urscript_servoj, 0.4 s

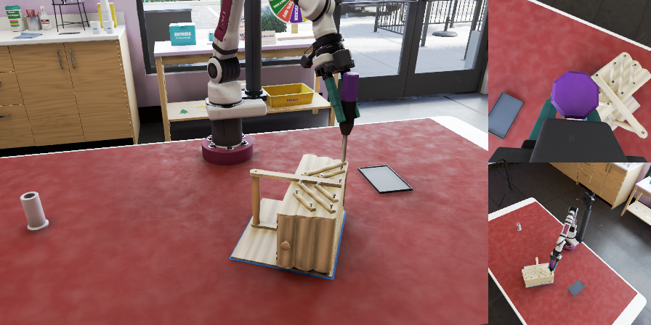R joints -29 13 104 -19 41 6, 425 215 268, 47 16 -87, 33 -94 0, 31. Camera 1202 -152 570, -88 15 -45, 18 98 -2
servoj([-0.5130, 0.2213, 1.8077, -0.3386, 0.7145, 0.0971])
rq_move(155)

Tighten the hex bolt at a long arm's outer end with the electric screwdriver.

servoj([-0.5123, 0.2269, 1.8130, -0.3354, 0.7047, 0.1011])
rq_move(255)
